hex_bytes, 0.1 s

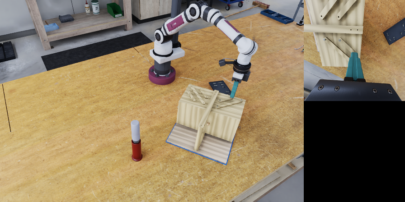R 378 693 817, 0 100 0, 49 0 87, 0. Camera 880, 1 67 74, 100 -1 0

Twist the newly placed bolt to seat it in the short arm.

8047FF8007FE7FF570FFF
